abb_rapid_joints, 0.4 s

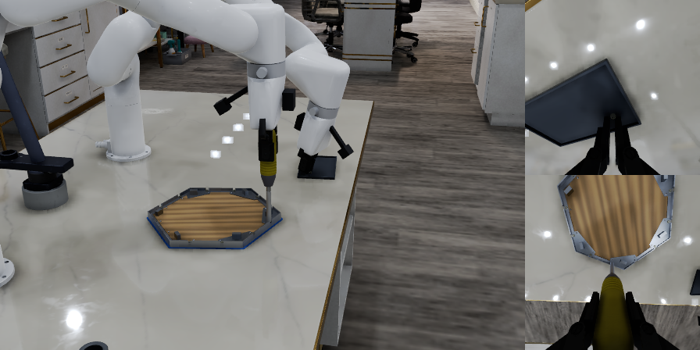R joints 26 23 8 94 -4 63 -148, 550 -17 186, 1 0 -100, -4 100 0, 34. L joints -4 37 12 98 -13 62 -8, 582 287 31, -25 11 -96, -38 -92 0, 7. Camera 814 -1153 620, -22 89 -39, 97 23 -2
T_ROB_R: MoveAbsJ [25.7,23.1,8.3,93.9,-3.7,62.6,-147.5], vmax, fine, tool0;
T_ROB_R: g_MoveTo 34.0;
T_ROB_L: MoveAbsJ [-3.6,36.9,11.9,97.9,-12.9,61.8,-7.7], vmax, fine, tool0;
T_ROB_L: g_MoveTo 6.6;

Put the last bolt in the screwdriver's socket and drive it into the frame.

T_ROB_R: MoveAbsJ [25.7,23.3,8.3,93.7,-3.6,62.9,-147.6], vmax, fine, tool0;
T_ROB_R: g_MoveTo 0.3;
T_ROB_L: MoveAbsJ [-3.5,37.1,11.9,98.0,-13.0,61.6,-7.6], vmax, fine, tool0;
T_ROB_L: g_MoveTo 8.3;
